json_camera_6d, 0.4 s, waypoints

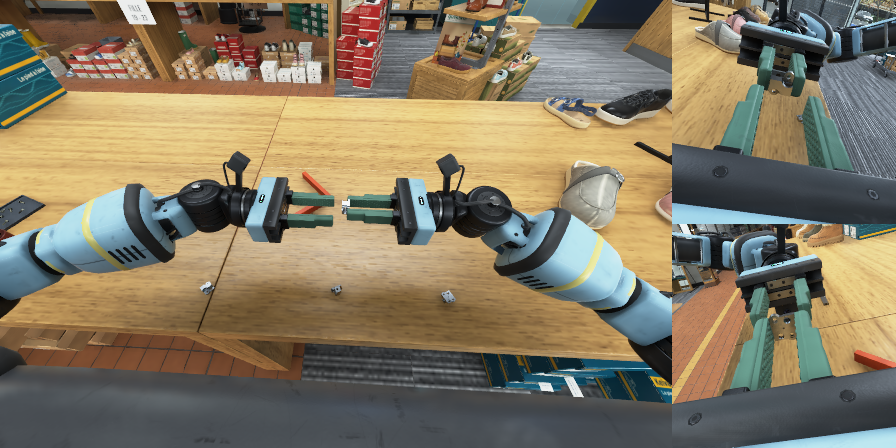R 31 -27 391, -100 -4 3, 5 -80 60, 19. L -16 -23 394, 100 4 -3, -5 79 -61, 34. Base. Camera 1233, 0 -60 -80
{"right": {"position": [0.031, -0.027, 0.391], "rotation": [0.000, -0.605, -0.796, 0.054, -0.795, 0.604], "gripper": 0.019}, "left": {"position": [-0.016, -0.023, 0.394], "rotation": [0.002, -0.606, -0.795, -0.047, 0.795, -0.605], "gripper": 0.034}, "base": [0.000, 0.000, 0.000]}

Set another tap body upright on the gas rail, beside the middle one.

{"right": {"position": [0.030, -0.027, 0.392], "rotation": [0.001, -0.605, -0.796, 0.054, -0.795, 0.604], "gripper": 0.000}, "left": {"position": [-0.010, -0.027, 0.394], "rotation": [0.002, -0.606, -0.796, -0.047, 0.795, -0.605], "gripper": 0.034}, "base": [0.000, 0.000, 0.000]}
